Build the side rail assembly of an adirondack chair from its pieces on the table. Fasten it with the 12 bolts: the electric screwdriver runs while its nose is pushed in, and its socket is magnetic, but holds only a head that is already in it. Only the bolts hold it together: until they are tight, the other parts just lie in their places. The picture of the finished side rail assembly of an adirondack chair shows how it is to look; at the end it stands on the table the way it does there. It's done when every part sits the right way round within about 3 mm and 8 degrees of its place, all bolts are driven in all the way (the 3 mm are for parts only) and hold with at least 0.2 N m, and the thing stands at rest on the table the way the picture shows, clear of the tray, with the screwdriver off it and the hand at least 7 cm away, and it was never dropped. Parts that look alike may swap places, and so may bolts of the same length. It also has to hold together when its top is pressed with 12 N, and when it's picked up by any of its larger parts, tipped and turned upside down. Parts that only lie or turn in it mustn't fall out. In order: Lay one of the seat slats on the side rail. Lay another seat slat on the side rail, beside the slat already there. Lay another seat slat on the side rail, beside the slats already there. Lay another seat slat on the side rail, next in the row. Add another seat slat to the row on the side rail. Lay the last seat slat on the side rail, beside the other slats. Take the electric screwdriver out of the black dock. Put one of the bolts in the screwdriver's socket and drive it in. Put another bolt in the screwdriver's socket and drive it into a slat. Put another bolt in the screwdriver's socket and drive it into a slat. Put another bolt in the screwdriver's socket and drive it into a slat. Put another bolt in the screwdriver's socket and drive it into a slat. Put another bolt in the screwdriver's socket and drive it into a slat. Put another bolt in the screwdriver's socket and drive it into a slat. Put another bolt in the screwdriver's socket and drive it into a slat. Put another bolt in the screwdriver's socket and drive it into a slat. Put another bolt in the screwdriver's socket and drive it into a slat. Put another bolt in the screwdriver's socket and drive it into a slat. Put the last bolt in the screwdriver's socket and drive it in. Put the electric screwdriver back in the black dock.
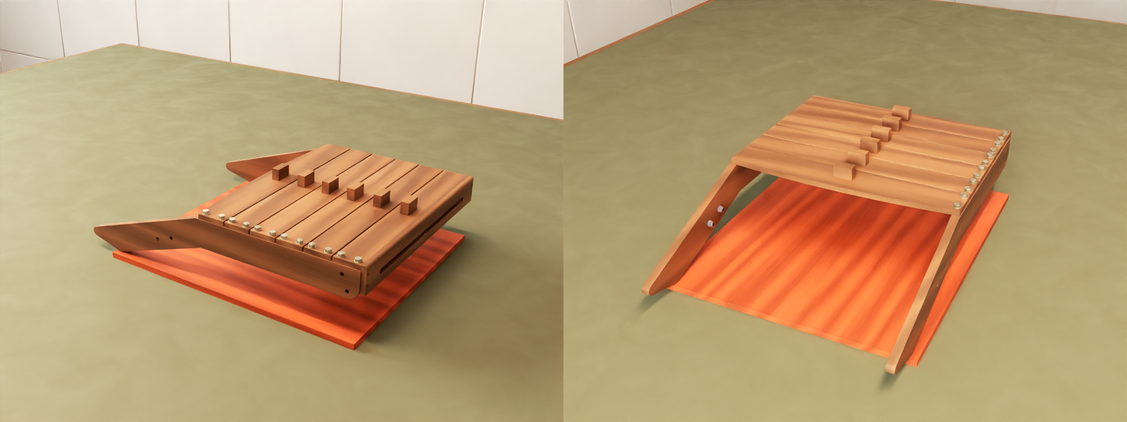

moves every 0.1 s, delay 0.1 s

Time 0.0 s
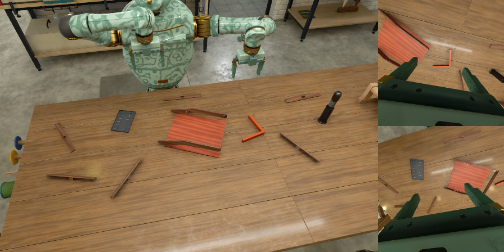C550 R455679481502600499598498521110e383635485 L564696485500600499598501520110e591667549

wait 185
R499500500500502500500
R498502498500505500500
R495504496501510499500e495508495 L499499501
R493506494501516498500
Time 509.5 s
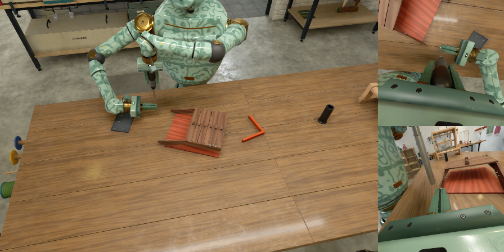C550 R457749488599511506506498400002e374711543 L454709493500600501400500492034e526666492

R501500501e505519511
Re506519510
Re507520510
Re509520510
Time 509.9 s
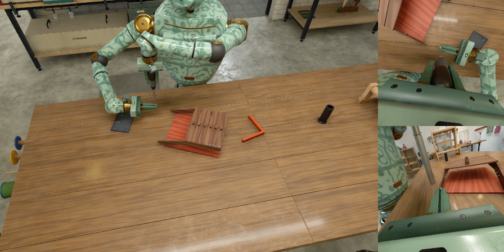C550 R457749488599511506506498400002e376718547 L454710493500600501400500492034e526666492

Re511521510
Re512521509
Re513521509
Re514519507
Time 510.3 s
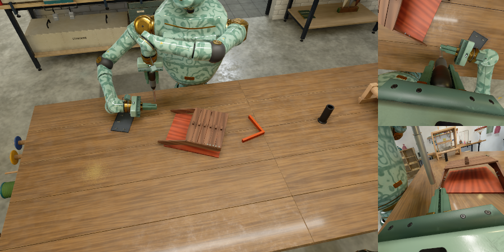C550 R457749488599511505506498400002e380728552 L454709493500600501400500492034e526666492

hold
hold
hold
hold
hold
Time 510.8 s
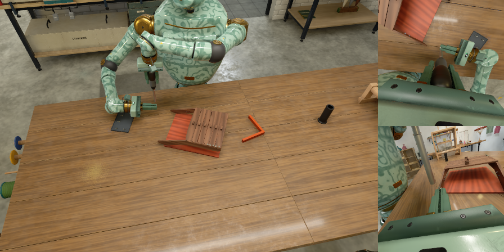C550 R457749488599511505506498400002e384732554 L454709493500600501400500492034e526666492

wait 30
L501501498
L503504494
L503505493
L502505496
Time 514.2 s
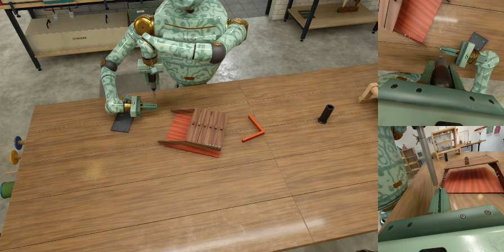C550 R457749488599511505506498400002e384732554 L454711491500600502400500492034e526667491

L501504499
L501504501
R500499500 L501505501
L501506501
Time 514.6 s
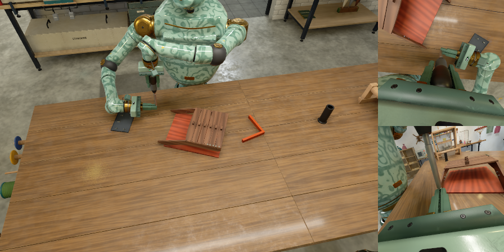C550 R457749488599511505506498400002e384732554 L455713490499600501400500492034e527669491

R500497500500500499508 L500506501
L500506501
L500505501
hold
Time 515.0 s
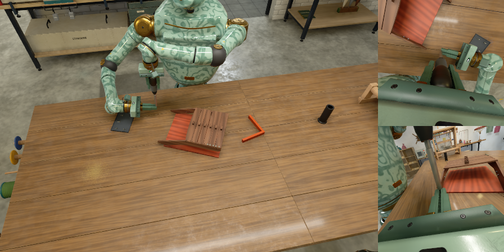C550 R457749488599511505505498400003e384732554 L455715490500600501400500492034e527670490

R501497501 L500500502
L501496501
L501496501
hold
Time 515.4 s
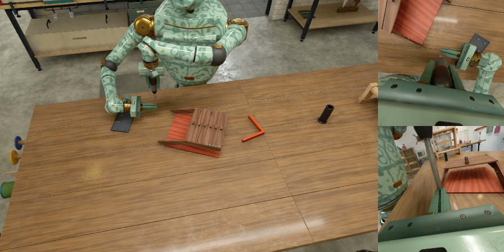C550 R457749488599511505506498400002e384732554 L455714490500600501400500492034e527670490

hold
hold
L500499501
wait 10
R500499500500500500515
R500499500500500500512
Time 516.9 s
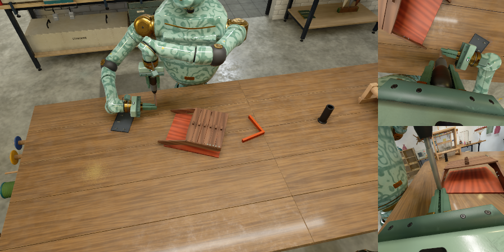C550 R457749488599511505506498400002e384732554 L455714490500600501400500492034e527670490

R500500501 L501498501
L506491499500501500500
L513484496500502500500
R498496497500501502500 L521485487500507500500
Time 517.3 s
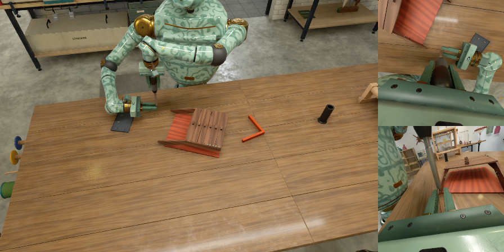C550 R457749488599510505506498400014e384732554 L456713490500600501400500493034e528669490

R497493493501502503500 L527490476500513500500
R510488487502503507500 L531493468500516500500
R527484481503505510500 L534494465500517499500
R536481479503507511500 L535494465499517500500
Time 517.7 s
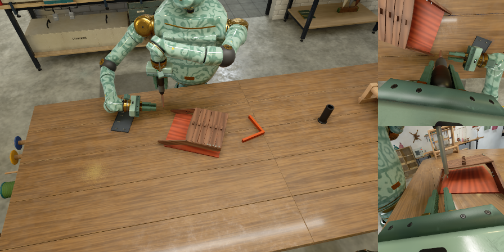C550 R458746484599516503503500400014e383731552 L467708480500600502401499510034e538669486

R538481479503508512500 L535495467499517500500
R539483478503509512500e513499473 L534496468500517500500
R540485477502510511497 L534498468500516500500
R541489476502510511508 L534498468500516499500
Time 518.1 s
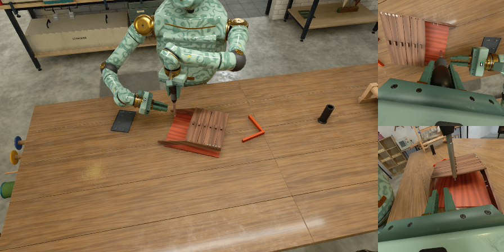C550 R474738474594533494492505400014e387730541 L483706465500600501407499536034e549672483

R542493476502510511497 L534497469499517499500e518502498
R542498476502511510500 L534498470499517500500e519498499
R542502474501511510500 L535498470500516500500
R542503474500511510500 L535498469500516500500e513500500
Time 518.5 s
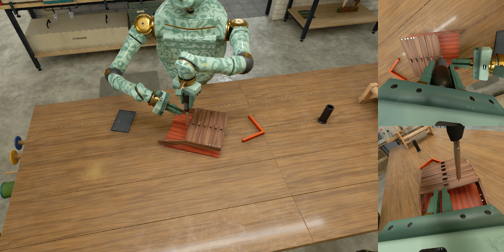C550 R492736463586548482476506403007e397728526 L499706450501600501419500559034e557674482

R542504476501512509497 L534500468500517500500
R542505476501513509500 L533500469499516500500
R541506477499512509500 L529502474499514500500e503503500
R537507480499511507500 L519508484499509500500
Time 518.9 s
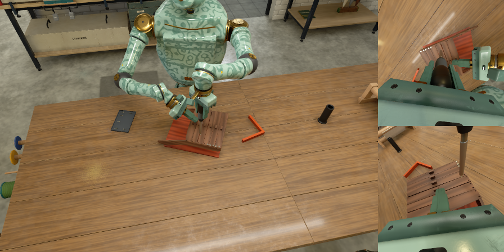C550 R510738452574559469459503409000e414725512 L514706436500600501436499577034e561676482

R530509482499510506500 L508514493499504500500
R518514488499507504500 L501511498
R508517495
R502512499 L499498502
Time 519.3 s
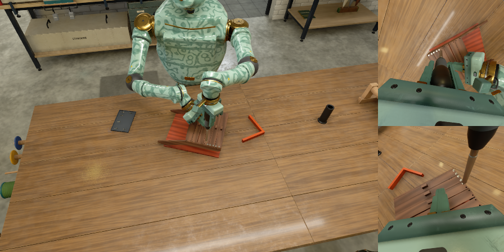C550 R523742444564565459448498415000e429723507 L520712430500600500443500582034e562679482

hold
hold
hold
hold
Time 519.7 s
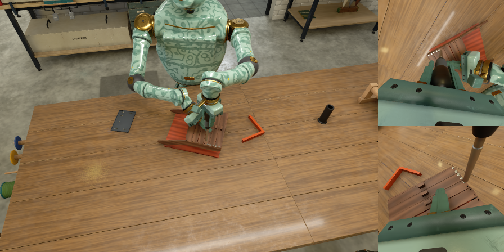C550 R524745443564565459447498415000e430724507 L520711431500600500443500582034e562679482

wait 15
R500500501 L498499500
R500502501 L494501499
R500503501 L493502499
R500503501 L496502500
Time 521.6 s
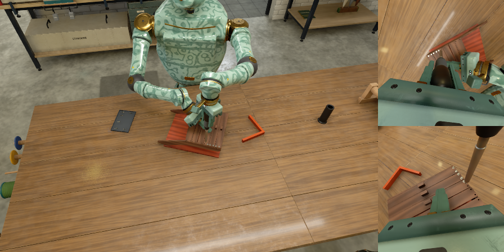C550 R524746443564565459447498415000e430724508 L519712430500600500443500582034e561679482

R500502501 L499502501
R500501501 L500502502
L500501501
L500500500
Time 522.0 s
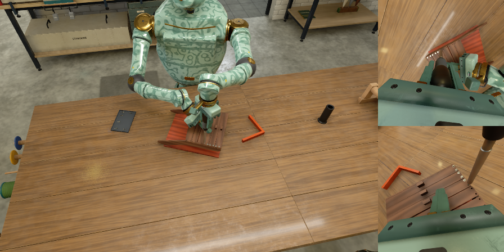C550 R524747443564565459447498415000e430725508 L517714430500600500443500582034e560680482

L500499500
hold
L501498502
hold
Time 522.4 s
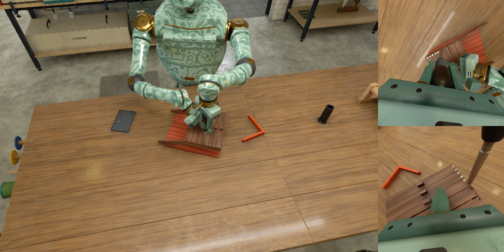C550 R524747443564565458447498415000e430725508 L517714430500600500443500582034e560681482

R500500501 L500499502
L498499502
L498499501
L499499499
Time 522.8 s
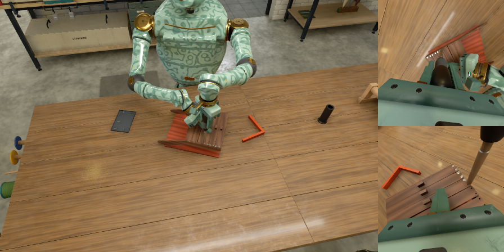C550 R524747443564565458447498415000e430725508 L517714431500600500443500582034e561681482

hold
L501499500
hold
L501499502
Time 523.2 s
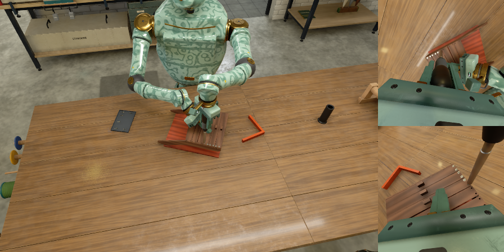C550 R524747443564565458447498415000e430725508 L517714430501600500443500582034e560681482

L500499502
hold
hold
hold
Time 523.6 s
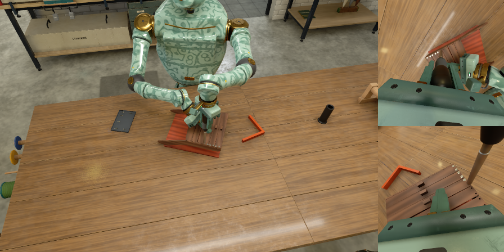C550 R524747443564565458447498415000e430725508 L517714430500600500443500582034e560681482

hold
L500499501
L500500500
L500501500
L500501501
L501501501
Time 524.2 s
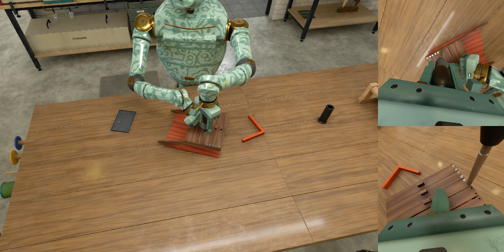C550 R524747443564565458447498415000e430725508 L517715430500600500443500582034e560681482

hold
hold
hold
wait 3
L500501501
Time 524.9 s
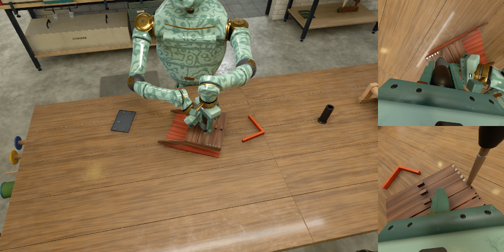C550 R524747443564565458447498415000e430725508 L518715430500600500443500582034e561682482

L500504501
L500508501
L500510500
L500509500
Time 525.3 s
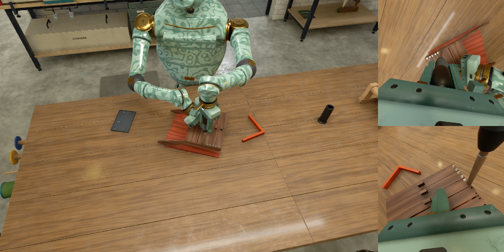C550 R524747444564565458447498415000e430725508 L518716430500600500443500582034e561683482

hold
L500507500
hold
hold
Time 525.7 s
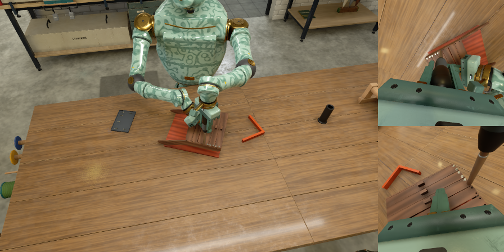C550 R524747444564565458447498415000e430725508 L517717430500600500443500582034e560683482

L500506501
hold
hold
hold
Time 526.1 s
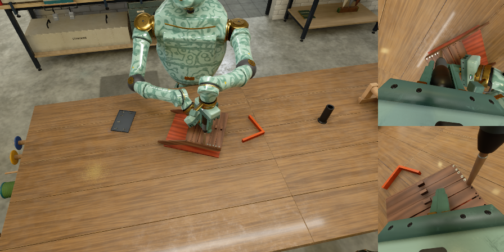C550 R524747444564565458447498415000e430725508 L517717430500600499443501582034e561683482

hold
hold
L501506500
hold
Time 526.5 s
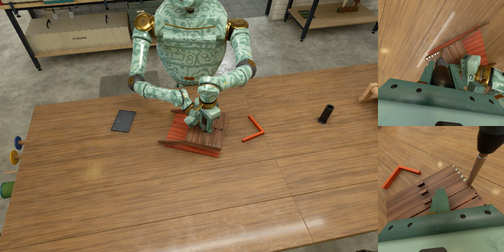C550 R524747444564565458447498415000e430725508 L517717430500600499443501582034e561683482

hold
L500506501
hold
hold
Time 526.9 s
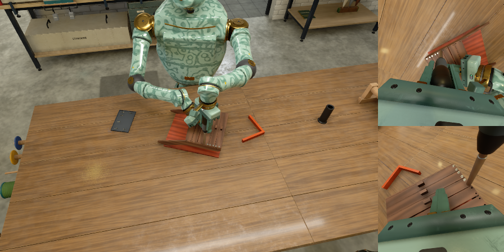C550 R524747444564565458447498415000e430725508 L517717430500600499443501582034e561683482

L501506500
hold
L500506500
hold
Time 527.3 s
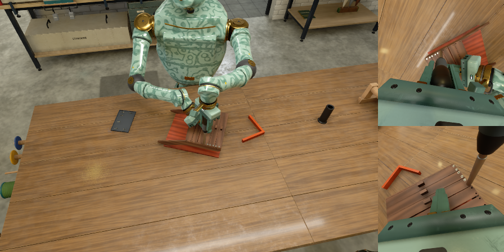C550 R524747444564565458447498415000e430725508 L517717430500600500443500582034e561683482

hold
L500506501
hold
hold
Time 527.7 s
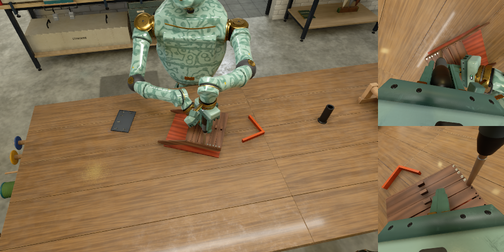C550 R524747444564565458447498415000e430725508 L517717430500600499443501582034e561683482

hold
hold
hold
hold
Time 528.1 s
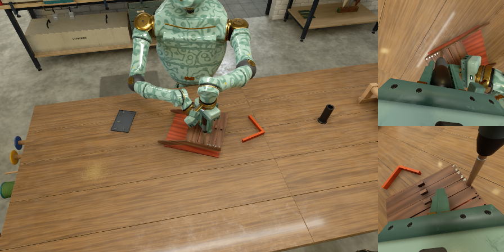C550 R524747444564565458447498415000e430725508 L517718430500600499443501582034e561684482

hold
hold
L501505501
hold
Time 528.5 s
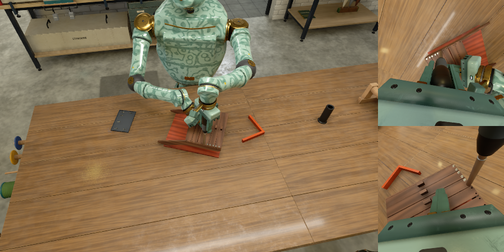C550 R524747444564565458447498415000e430725508 L517718430500600499443501582034e561684482

hold
hold
hold
hold
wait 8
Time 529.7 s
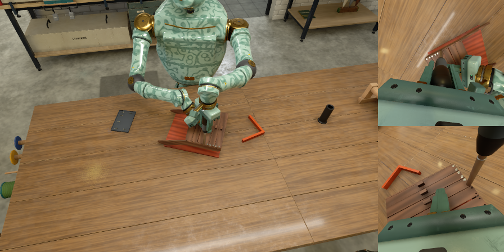C550 R524747444564565458447498415000e430725508 L517718430500600499443501582034e561684482

hold
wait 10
L500503501
L500500501
L500497501
